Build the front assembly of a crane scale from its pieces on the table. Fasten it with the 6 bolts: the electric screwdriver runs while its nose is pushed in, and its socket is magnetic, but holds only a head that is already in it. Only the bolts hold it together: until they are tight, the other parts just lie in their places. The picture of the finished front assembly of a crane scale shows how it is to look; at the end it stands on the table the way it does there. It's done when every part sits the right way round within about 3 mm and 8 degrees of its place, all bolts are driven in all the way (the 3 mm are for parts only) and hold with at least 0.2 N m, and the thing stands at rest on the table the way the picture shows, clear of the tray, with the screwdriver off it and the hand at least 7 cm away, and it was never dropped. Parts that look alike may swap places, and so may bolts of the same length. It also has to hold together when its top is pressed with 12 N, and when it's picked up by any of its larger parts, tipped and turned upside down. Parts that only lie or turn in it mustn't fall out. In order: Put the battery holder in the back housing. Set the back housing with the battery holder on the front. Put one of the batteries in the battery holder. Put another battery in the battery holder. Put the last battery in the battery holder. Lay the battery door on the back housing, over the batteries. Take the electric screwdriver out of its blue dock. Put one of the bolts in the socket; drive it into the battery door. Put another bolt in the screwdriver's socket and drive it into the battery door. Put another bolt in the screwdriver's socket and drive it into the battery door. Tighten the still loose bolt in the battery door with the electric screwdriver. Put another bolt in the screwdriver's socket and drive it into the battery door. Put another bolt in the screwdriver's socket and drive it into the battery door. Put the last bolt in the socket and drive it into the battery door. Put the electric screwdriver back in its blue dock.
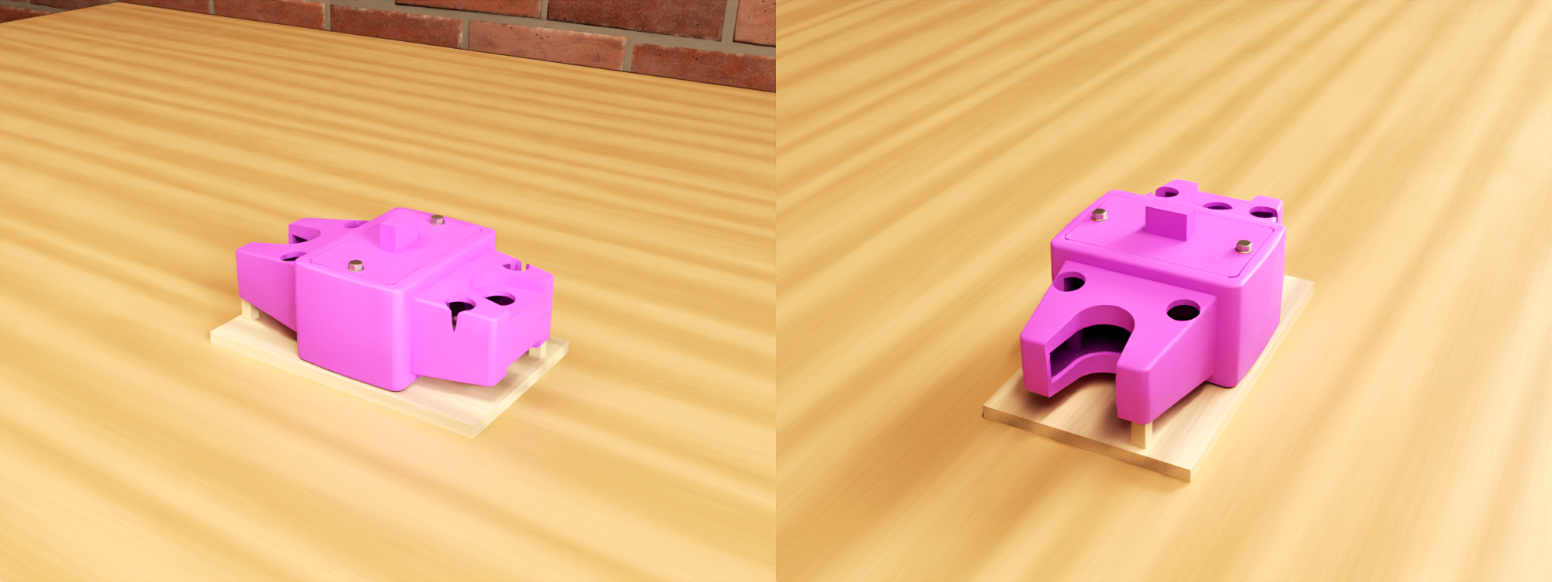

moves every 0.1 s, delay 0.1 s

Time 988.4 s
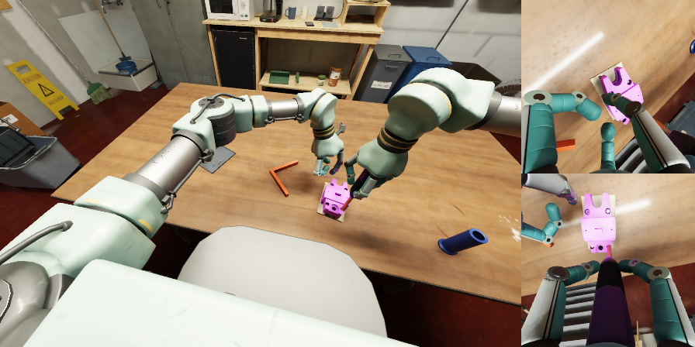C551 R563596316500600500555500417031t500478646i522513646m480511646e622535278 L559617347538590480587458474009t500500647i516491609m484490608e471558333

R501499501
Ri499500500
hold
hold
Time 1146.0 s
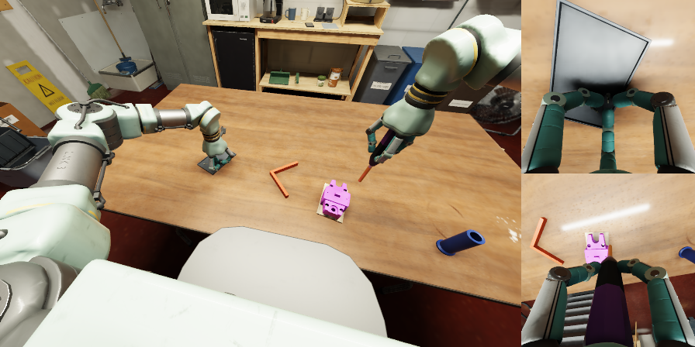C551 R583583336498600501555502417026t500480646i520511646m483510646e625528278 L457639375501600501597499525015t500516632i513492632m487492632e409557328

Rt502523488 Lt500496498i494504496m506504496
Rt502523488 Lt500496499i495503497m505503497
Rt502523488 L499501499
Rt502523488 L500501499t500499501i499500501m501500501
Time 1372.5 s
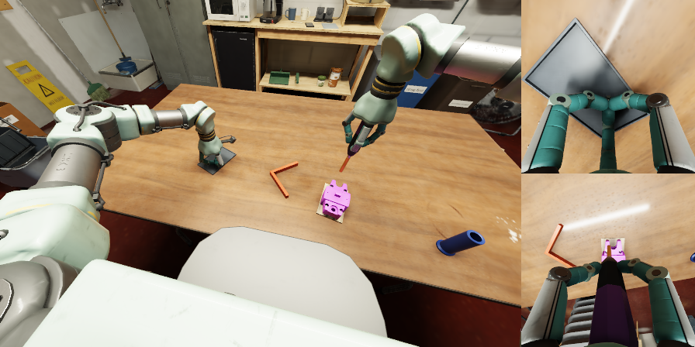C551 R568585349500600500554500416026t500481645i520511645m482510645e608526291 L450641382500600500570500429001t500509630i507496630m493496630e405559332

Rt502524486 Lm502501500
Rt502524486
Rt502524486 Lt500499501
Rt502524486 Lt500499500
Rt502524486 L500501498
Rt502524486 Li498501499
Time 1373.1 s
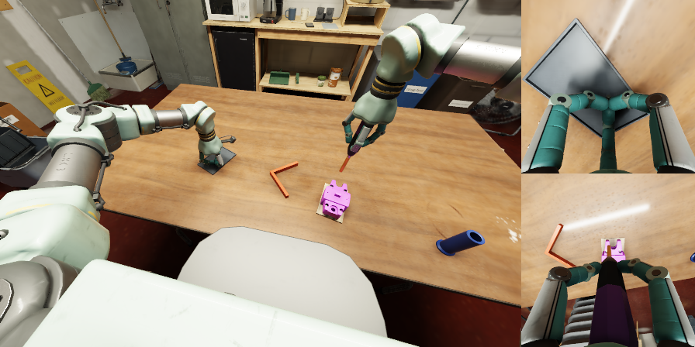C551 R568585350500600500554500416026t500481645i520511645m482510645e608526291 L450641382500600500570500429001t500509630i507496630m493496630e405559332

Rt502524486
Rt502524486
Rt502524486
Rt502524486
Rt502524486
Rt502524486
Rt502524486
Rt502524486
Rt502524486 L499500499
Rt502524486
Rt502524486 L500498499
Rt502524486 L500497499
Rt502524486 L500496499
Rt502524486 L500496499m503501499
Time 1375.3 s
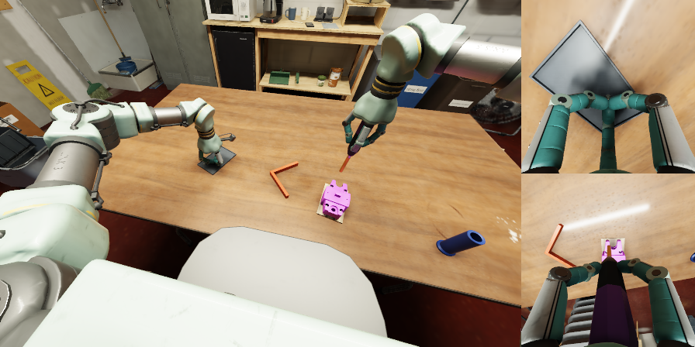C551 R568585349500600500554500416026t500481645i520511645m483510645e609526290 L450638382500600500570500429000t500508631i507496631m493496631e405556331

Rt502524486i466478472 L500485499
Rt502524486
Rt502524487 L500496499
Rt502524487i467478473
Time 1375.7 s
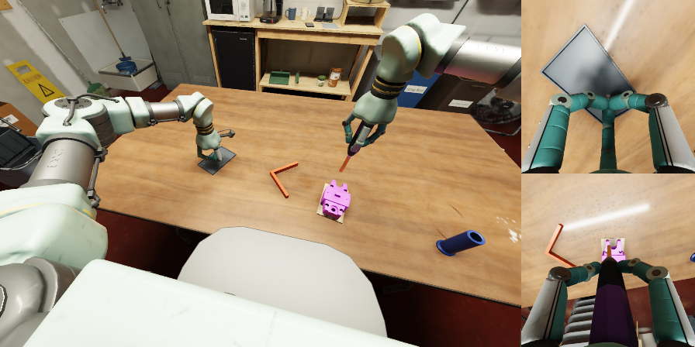C551 R568585349500600500554500416026t500481645i520511645m483510645e609526291 L450634382500600500570500429000t500508631i507496631m493496631e404554331

Rt502524487
Rt502524487
Rt502524486i466478472
Rt502524486
Rt502524487
Rt502524487i467478473
Rt502524487
Rt502524487
Rt502524486
Rt502524486
Rt502524486
Rt502524486
Rt502524486
Rt502524486
Rt502524486
Rt502524486
Rt502524486
Rt502524486
Rt502524486
Rt502524487i466478473
Rt502524487
Rt502524487
Rt502524487
Rt502524487
Rt502524487
Rt502524487
Rt502524487
Rt502524487
Rt502524487
Rt502524487
Rt502524487
Rt502524487
Rt502524487
Rt502524487
Rt502524487
Rt502524487
Rt502524487i466479473
Rt502524487
Rt502524487
Rt502524487m527488483
Rt502524487
Rt502524487
Rt502524487
Rt502524487
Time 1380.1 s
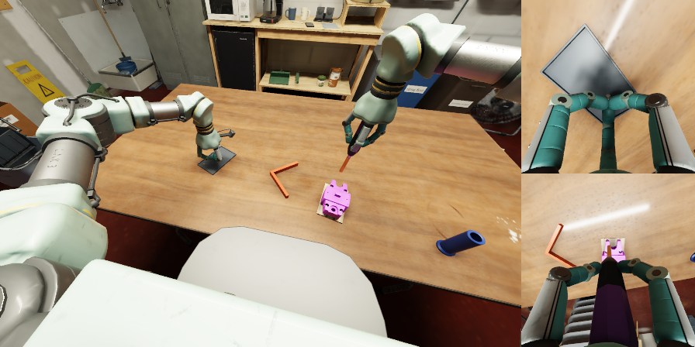C551 R568585349500600500554500416026t500481646i520512645m483510645e609526290 L450634382500600500570500429000t500508631i507496631m493496631e404554331

Rt502524487
Rt502524487
Rt502524487
Rt502524487
Rt502524487
Rt502524487
Rt502524487
Rt502524487
Rt502524487i467478473
Rt502524487
Rt502524487
Rt502524487
Rt502524487
Rt502524487
Rt502524487
Rt502524487
Rt502524487
Rt502524487
Rt502524487
Rt502524487
Rt502524487
Rt502524487
Rt502524487
Rt502524487
Rt502524487
Rt502524487
Rt502524487
Rt502524487
Rt502524487
Rt502524487
Rt502524487
R499497497500500501500t502524487 L501497498
R497496496500500502500t502524486 L501495498
R495494494500499504500t502524486 L501491499
R493493492500499505500t502524487 L501487500
R490492490500498507500t502524487 L504482497500500498500
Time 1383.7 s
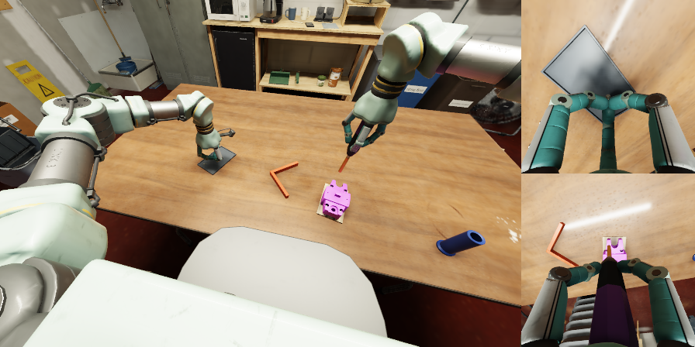C551 R567585349498600500554501416026t500481645i520511645m483510645e609526290 L450633382500600500570500429000t500508631i507496631m493496631e404554331

R487491488500498508500t502524487 L508478493500501496500
R485490486499497510500t502524486 L516477485500501493500
R483488485499497512500t502524486 L525477479501502490500
R483488485500497513500t502524486 L534481473502503486500
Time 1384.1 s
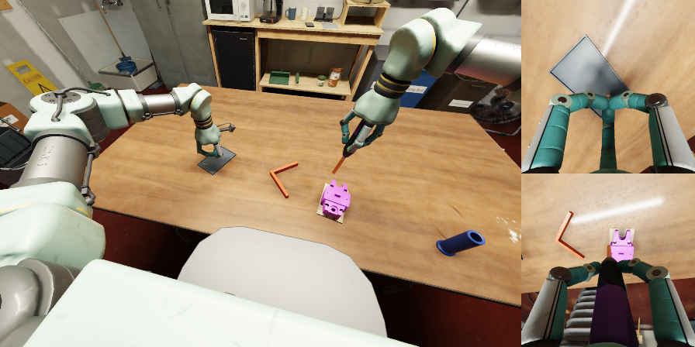C551 R563582345488599499556506417026t500481645i520511645m483510645e612528288 L453626380504600500570497428000t500508631i507496631m493496631e402551330

R482488485500497513500t502524487 L539484469502504484500
R483488485500498513500t502524487 L543487466502504483500
R482488484500497512500t502524486 L545488464502504482500
R483489485500497512500t502524486 L544491464502504482500
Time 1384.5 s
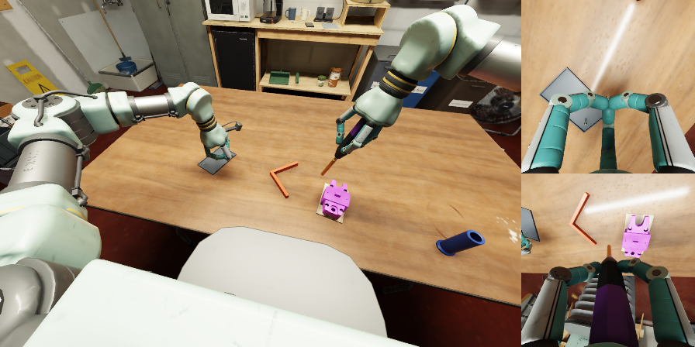C551 R555579340472596498557515419026t500481646i520511645m483510645e616531286 L467620369523597502565486425000t500508631i507496631m493496631e397552327

R482490485500497512500t502524486 L543492464502504482500e494514495
R484492487500498511500t502524487 L543493465503503482500
R485494488500499509500t502524487 L544493465503503482500
R487498490500499507500t502524487 L546494465503503482500
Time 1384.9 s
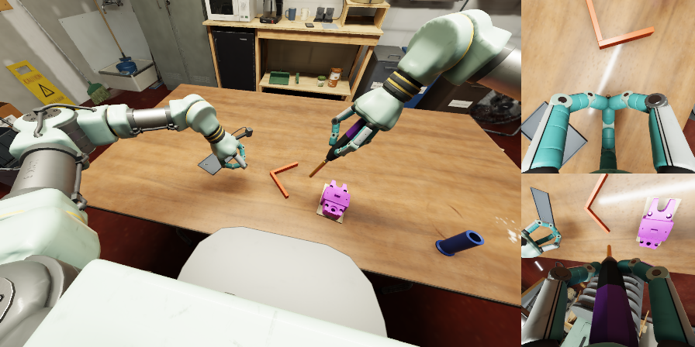C551 R548576335456590498557525422026t500481645i521511645m483510645e619537283 L486617354547588503556473421000t500508631i507496631m493496631e394559325

R488499491500499506500t502524487i467479474 L547492466503504482500
R491503494t502524487 L545491467504503482500
R492505496500499502500t502524487 L542491468504503483500
R493506497t502523487 L540493470504503484500
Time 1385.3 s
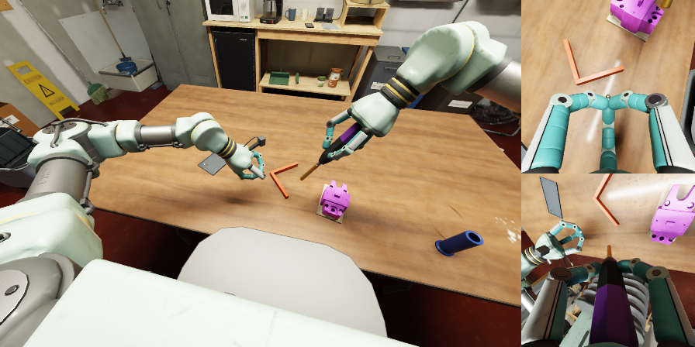C551 R544577332451587497556529422026t500481645i521511645m483510645e620540283 L501615344563577504547466418000t500508631i507496631m493496631e396566325

R493506498t502523487 L537494473503503486500
R495506499t502523487 L533499478503502489500
R496505499t502523487 L528502485502501492500e517519505
R497503499t502523487 L521506491
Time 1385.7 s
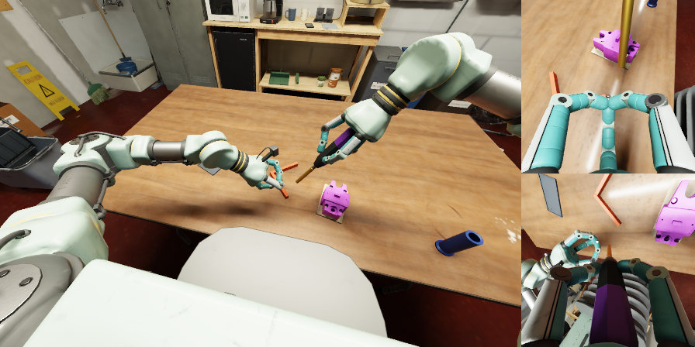C551 R541580332450587497556529423026t500481645i521511645m483510645e619542284 L516613334576564504537462416000t500508631i507496631m493496631e401575326

R497501498t502523487 L514506496m504501498
Rt502523487 L506504499
Rt502523487 L502501499
Rt502523487 Lt500498499i496502498
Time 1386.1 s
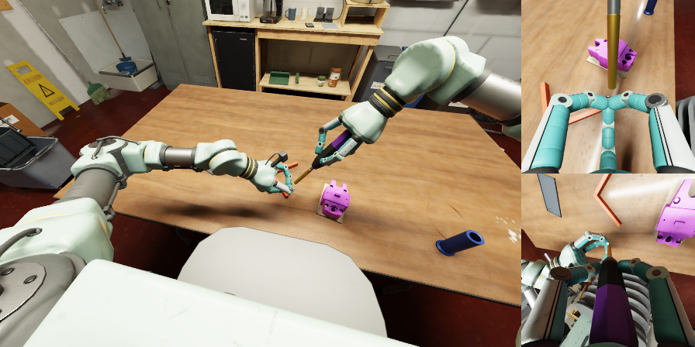C551 R540581332450587497556529423026t500481645i521511645m483510645e618542285 L522615332579562505536461415000t500508631i507496631m493496632e405578327

Rt502523487
Rt502523487
Rt502523487
Rt502523487 Lm504502498
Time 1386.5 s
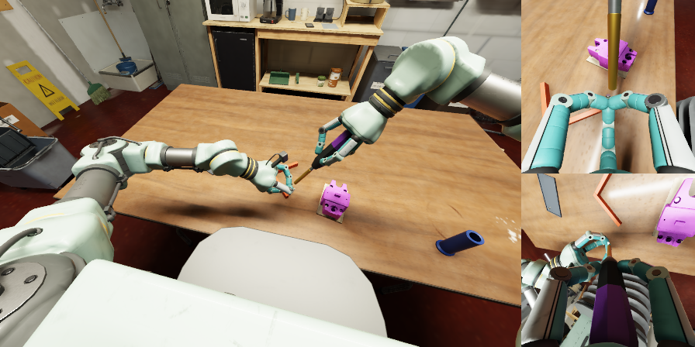C551 R540581332450587497556529423026t500481645i521511645m483510645e619542285 L522615332579562505536461415000t500508632i507496632m493497632e405578327

Rt502523487
Rt502523487
Rt502523487
Rt502523487
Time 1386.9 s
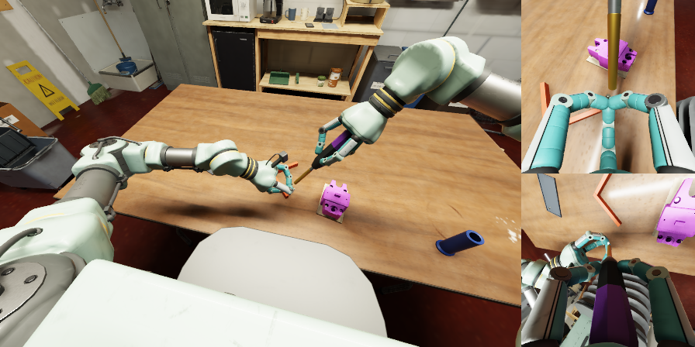C551 R540581332450587497556529423026t500481645i521511645m483510645e619542285 L522615332579562505536461415000t500508632i507496632m493497632e405578327

Rt502523487 L500499499
Rt502523487
Rt502523487
Rt502523487
Rt502523487
Rt502523487
Rt502523487
Rt502523487
Rt502523487
Rt502523487
Rt502523487
Rt502523487
Rt502523487
Rt502523487
Rt502523487
Rt502523487
Rt502523487
Rt502523487
Rt502523487
Rt502523487
Rt502523487
Rt502523487
Rt502523487
Rt502523487
Rt502523487
Rt502523487
Rt502523487
Rt502523487
Rt502523487
Rt502523487
Rt502523487
Rt502523487
Rt502523487
Rt502523487
Rt502523487
Rt502523487
R500498499500501500500t502523487
R499499501495509500500t502523487
R498500503489519499500t502523487
R497501503485526499500t502523487
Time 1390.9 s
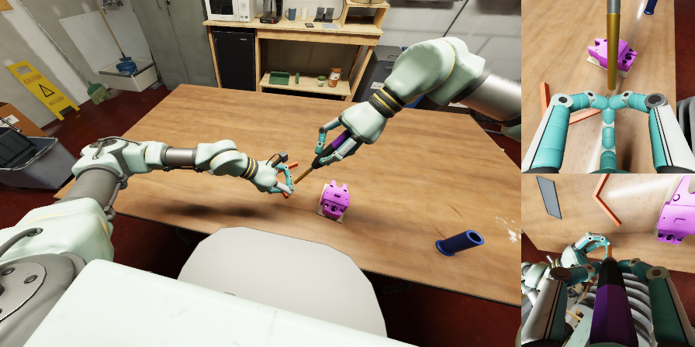C551 R540581332450587497551526418026t500481645i521511645m483510645e619542285 L522615332579562505536461415000t500508632i507496632m493497632e405578328

R497502502485528498500t502523487
R497502501485527499500t502523487 L499498499
R498501500486525499500t502523487m527488482
R499501499488521499500t502523487
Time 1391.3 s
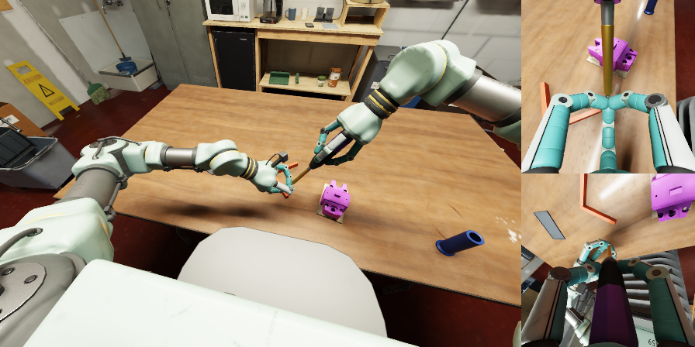C551 R539582334450587497519508402026t500481645i521511645m483510645e618543286 L522615332579562505536461415000t500508632i507496632m493497632e405578327

R499500499491516499500t502523487
R499499499495510499500t502523487
R499499499498503500500t502523487
R499498498505492500500t502523487
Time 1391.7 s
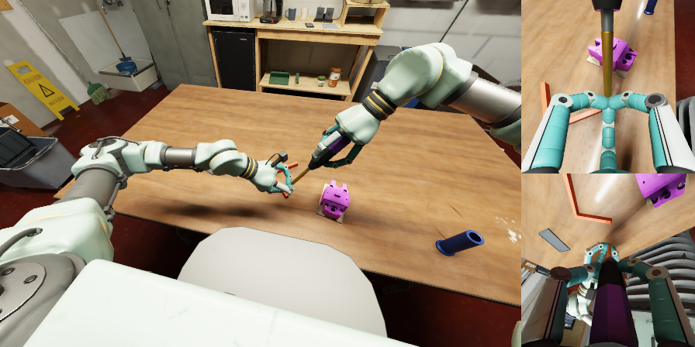C551 R539583334450587497500497400026t500481645i521511645m483510645e617544286 L522615332579562505536461415000t500508632i507496632m493497632e405578327

R499498498511481501500t502523487
R499497498515474501500t502523487
R500497498516471501500t502523486
R500498497517471501500t502523486i467480474
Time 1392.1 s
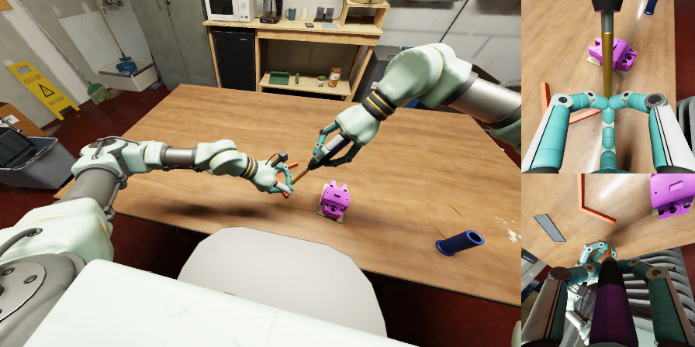C551 R538583334450587497524510403026t500481645i521511645m483510645e617544286 L522615332579562505536461415000t500508632i507496632m493497632e405578327

R500498497517471501500t502523486
R499498497517471501500t502523487
R499497498517471501500t502523487
R500497498517471501500t502523487
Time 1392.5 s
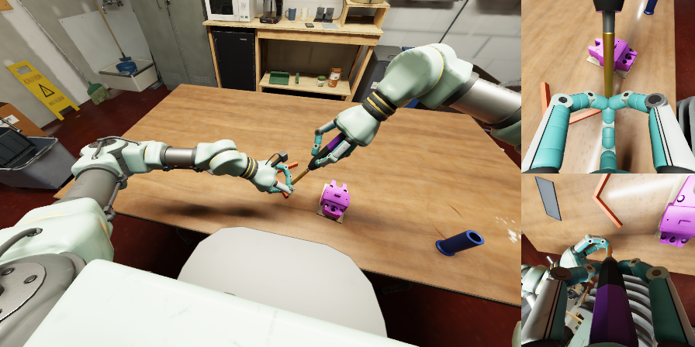C551 R538583333450587497557530423026t500481645i520512645m483510645e617544286 L522615332579562505536461415000t500508632i507496632m493497632e405578327

R500498499516471501500t502523487
R500498498516470501500t502523487
R500498498517470501500t502523487
R500498498517471502500t502523487
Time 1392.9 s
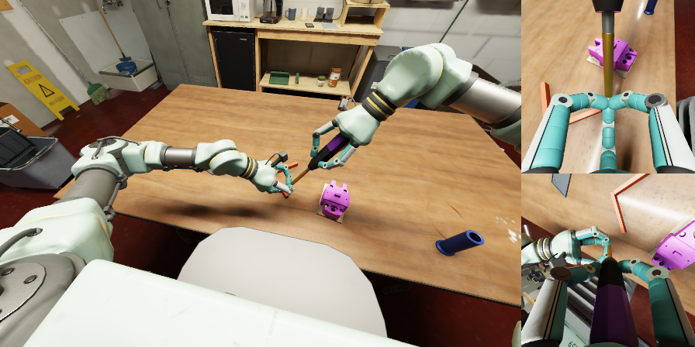C551 R538583333450587496579544458026t500481645i520512645m483510645e617544286 L522615332579562505536461415000t500508632i507496632m493497632e405578327

R500498498516473502500t502523487
R500499498507487501500t502523487
R500499499497505499500t502523487
R500499499489519499500t502523487
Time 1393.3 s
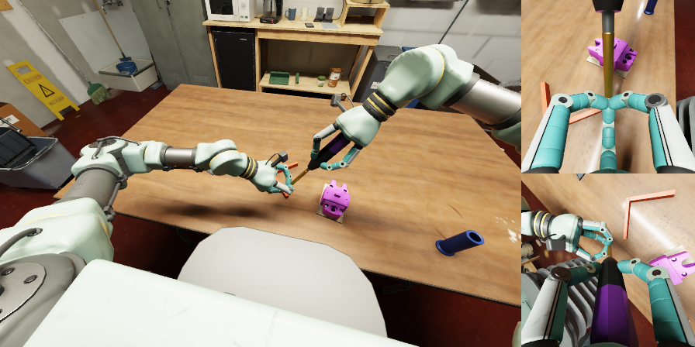C551 R538583333450586497586549487026t500481645i520512645m483510645e618544286 L522615332579562505536461415000t500508632i507496632m493497632e405578327

R499498500486525499500t502523487 Lt500497498
R499498499485528499500t502523487
R499498499484529498500t502523487m528489482
R500498499484528498500t502523487
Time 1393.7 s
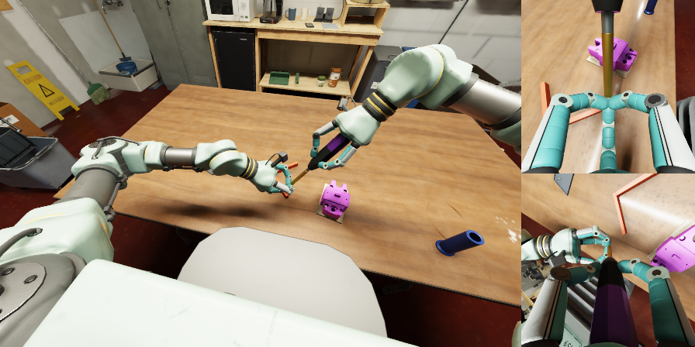C551 R538583333450587497577543452026t500481645i520512645m483510645e618544286 L522615332579562505536461415000t500508632i507496632m493497632e405578327

R500498500484528499500t502523487i467479475
R500498500484528499500t502523487
R500499500484528499500t502523487
R500499500486525499500t502523487 Lm504502497
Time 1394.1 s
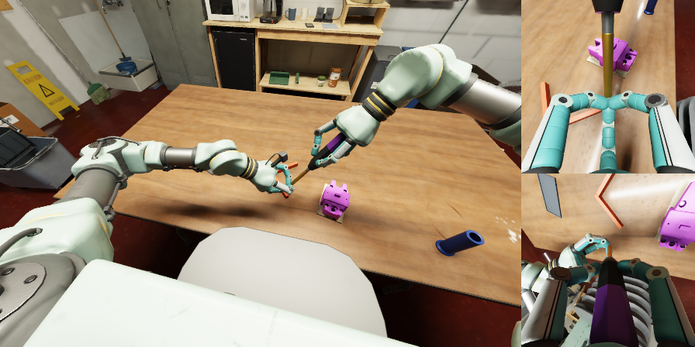C551 R538583333450587497554528420026t500481645i521512645m483510645e617544286 L522615332579562505536461415000t500508632i507496632m493497632e405578327

R499499499488521499500t502523487i467480475
R500498499492515499500t502523487
R500497498495509499500t502523487
R501496498t502523487
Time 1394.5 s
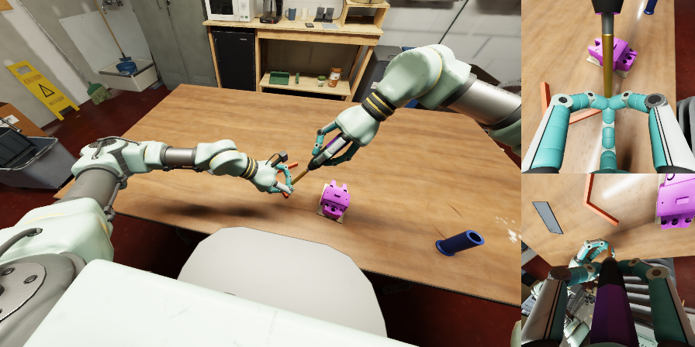C551 R538583333450587497532515406026t500481645i521512645m483510645e617545287 L522615332579562505536461415000t500508632i507496632m493497632e405578327

R501495499t502523487
R501495499500500500500t502523487
Rt502523487 L500499498
Rt502523487
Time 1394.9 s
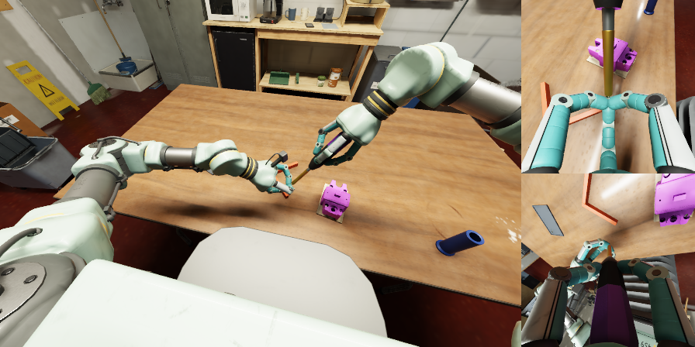C551 R539583333450587497530514406026t500481645i521512645m483510645e617544286 L522615332579562505536461415000t500508632i507496632m493497632e405578327

Rt502523487
Rt502523487
Rt502523487
Rt502523487
Rt502523487
Rt502523487
Rt502523487
Rt502523487
R501496499t502523487m527488482
R502494499t502523487
R502492499t502523487
R502491499t502523487
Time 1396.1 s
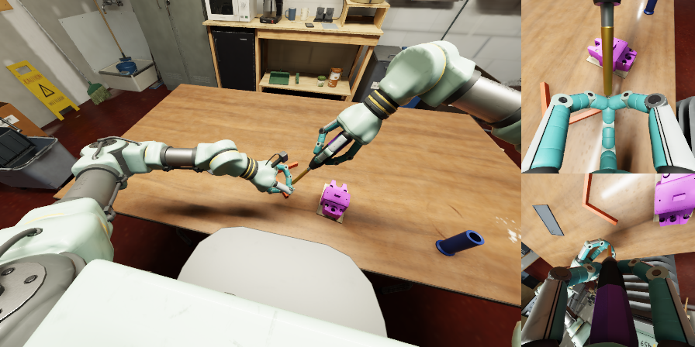C551 R539582333450587497530514406026t500481645i521512645m483510645e618544286 L522615332579562505536461415000t500508632i507496632m493497632e405578327

R501491498t502523487
R501491497t502523487 L500499499
Rt502523487
R500496497t502523487
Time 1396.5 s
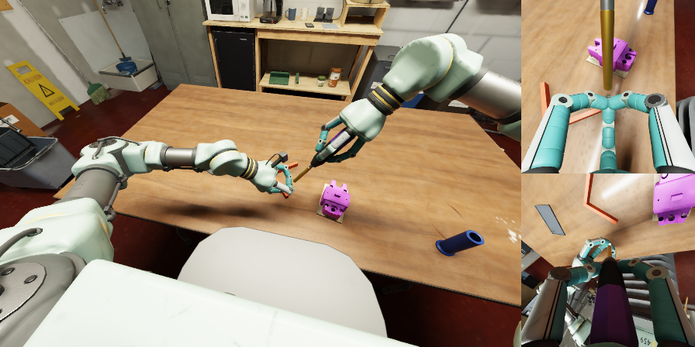C551 R540580333450587497530514406026t500481645i521512645m483510645e618542286 L522615332579562505536461415000t500508632i507496632m493497632e405578327

Rt502523487
Rt502523487
Rt502523488
Rt502523488
Rt502523488
Rt502523487
Rt502523487
Rt502523487
Rt502523487
Rt502523487
Rt502523487
Rt502523487
Rt502523487
Rt502523487
Rt502523487m528488482
Rt502523487
Rt502523487
Rt502523487
Rt502523487
Rt502523487
Rt502523487
Rt502523487
Rt502523487
Rt502523487
Rt502523487
Rt502523487
Rt502523487
Rt502523487
Rt502523487
Rt502523487
Rt502523487
Rt502523487
Rt502523487
Rt502523487
Rt502523487
Rt502523487
Rt502523487
Rt502523487
Rt502523487
Rt502523487
Rt502523487
Rt502523487
Rt502523487
Rt502523487
Rt502523487
Rt502523487
Rt502523487
Rt502523487
Rt502523487
Rt502523487
Rt502523487
Rt502523487
Rt502523487
Rt502523487
Rt502523487
R500499499502497500500t502523487
R499502500507488500500t502523487
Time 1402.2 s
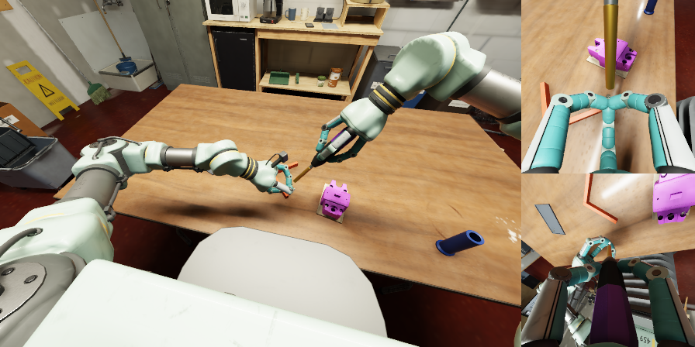C551 R540579333450587497530514406026t500481645i521512645m483510645e618542286 L522615332579562505536461415000t500508632i507496632m493497632e405578327

R499505500512479501500t502523487
R498506500515473501500t502523487
R498504499516473501500t502523487
R497502498515474501500t502523487
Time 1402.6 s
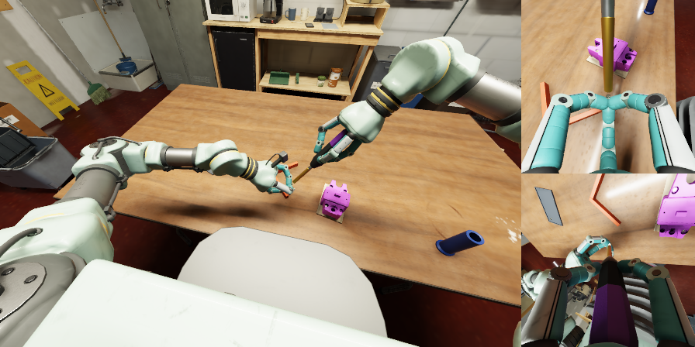C551 R539581333450587497549525417026t500481645i521512645m483510645e618543286 L522615332579562505536461415000t500508632i507496632m493497632e405578327

R498501497514477501500t502523487
R498500497511480501500t502523487
R498500498509485500500t502523487
Rt502523487
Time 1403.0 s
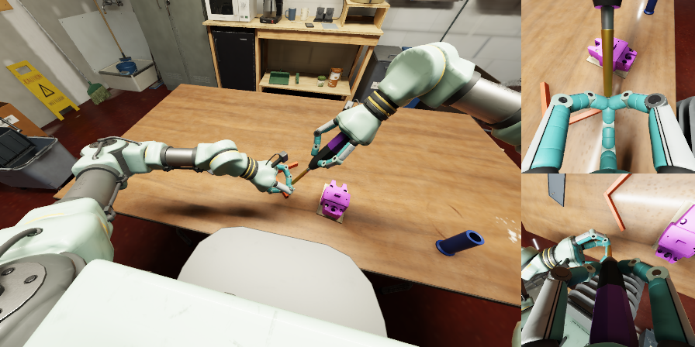C551 R538583333450587497571539442026t500481645i521512645m483510645e618544286 L522615332579562505536461415000t500508632i507496632m493497632e405578327

R498499499500500500500t502523487
R499498499493512500500t502523487
R500498499488521499500t502523487
R500498499485527499500t502523487
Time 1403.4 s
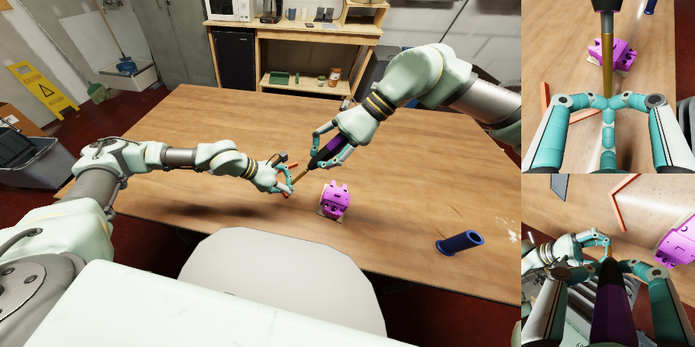C551 R538583333450587497572540444026t500481645i521512645m483510645e617544287 L522615332579562505536461415000t500508632i507496632m493497632e405578327

R500498500484529499500t502523487
R500498500483530499500t502523487
R500498499483529498500t502523487
R500498499483529498500t502523487
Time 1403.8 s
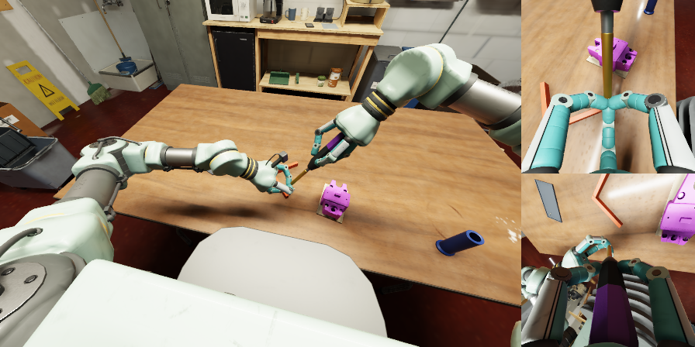C551 R538583333450587497547524415026t500481645i521512645m483510645e617545287 L522615332579562505536461415000t500508632i507496632m493497632e405578327

R500498500484529499500t502523487e499498501
R501499500484529499500t502523487
R501499500484529499500t502523487
R501499499483529498500t502523487
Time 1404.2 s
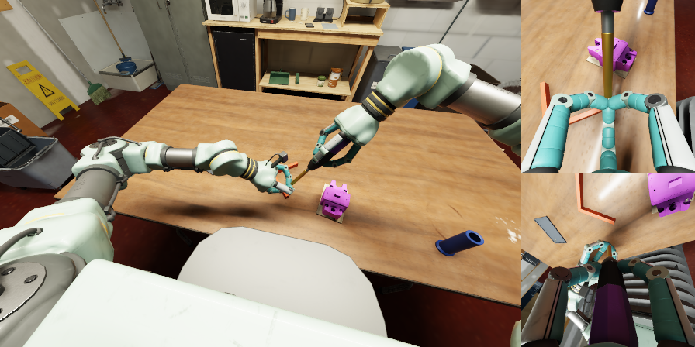C551 R538583334450587497512504401026t500481645i521512645m483510645e617544287 L522615332579562505536461415000t500508632i507496632m493497632e405579327

R500498499483530499500t502523487
R501498499483529499500t502523487
R501498499487524499500t502523487i467481475
R501498499496508499500t502523487
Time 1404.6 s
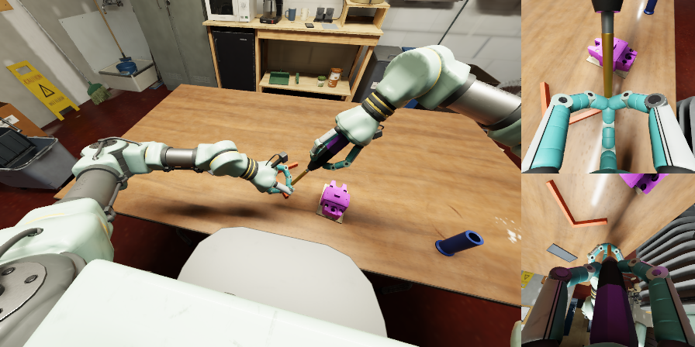C551 R539584334450587497475482405026t500481646i521511645m483510645e617545287 L522616332579562505536461415000t500508632i507496632m493497632e405579327

R500498499506491500500t502523487
R499498499512478501500t502523487i466480475
R498498498515473501500t502523487
R498498498516472501500t502523487i467480475
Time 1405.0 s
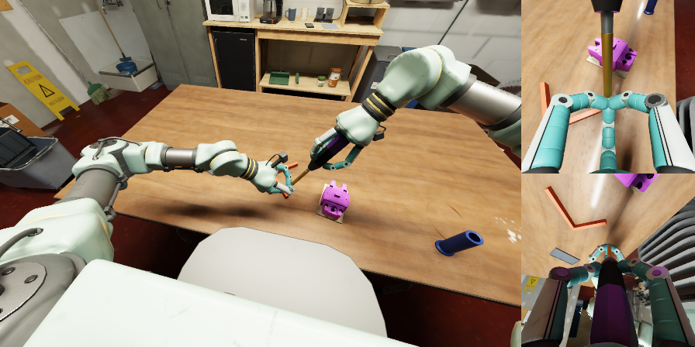C551 R539584334450587497477484404026t500481645i520512645m483510645e617545287 L522616332579562505536461415000t500508632i507496632m493497632e405579327

R498498498516472501500t502523487
R499498498516472501500t502523487 Li495503497m505502497
R499498498516472501500t502523487 Lt500496498m505502496
R499498498516472501500t502523487 Li495503496m506502496
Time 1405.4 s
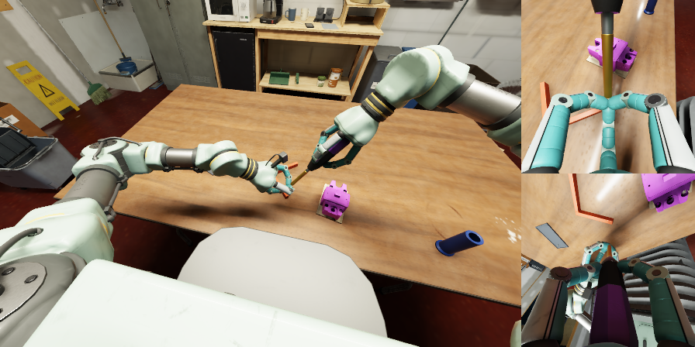C551 R538584334450587497513504401026t500481645i521512645m483510645e617545287 L522616332579562505536461415000t500508632i507496632m493497632e405579327

R499498498516473501500t502523487 Li494504496m506503496
R499499497514476501500t502523487 Lt500497498i496503497m504502497
R499499497511480501500t502523487 Lm505502497
R499498498507487501500t502523487 Li495504496m505502496
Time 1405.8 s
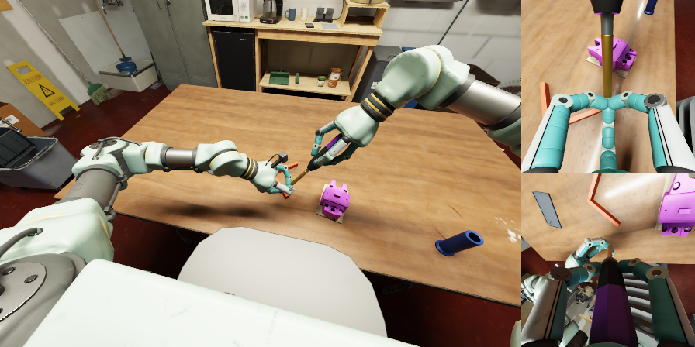C551 R538584333451587497545523414026t500481645i521512645m483510645e617545287 L522616332579562505536461415000t500508632i506496632m493497632e405579327

R500497499504492500500t502523487 L500498499t500496498i494504496m506503496
R501496499502497500500t502523487i467481476 Lt500497498i496503497m505502497
R501495499t502523487
Rt502523487i467480475
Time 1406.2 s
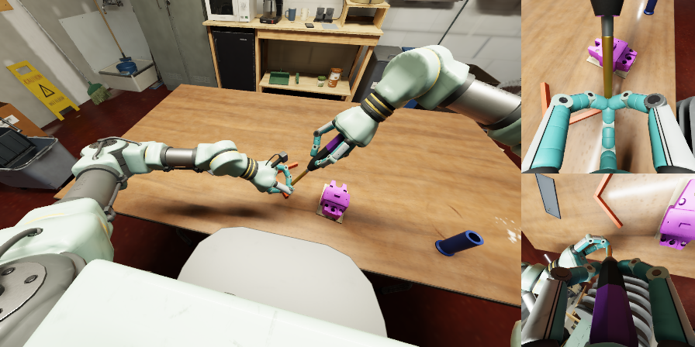C551 R538584333451587497556529422026t500481645i521512645m483510645e617544287 L522615332579562505536461415000t500508632i506496632m493497632e405579327

Rt502523487
Rt502523487
Rt502523487i467481475
Rt502523487
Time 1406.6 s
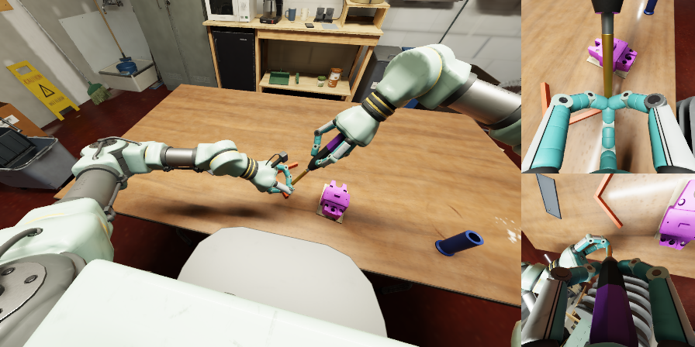C551 R538583333451587497556529422026t500481645i521512645m483510645e617544287 L522615332579562505536461415000t500508632i507496632m493497632e405579327

Rt502523487
Rt502523487
Rt502522487i467480475
Rt502522487
Rt502522487
R501497499t502522487
R502495499t502522488
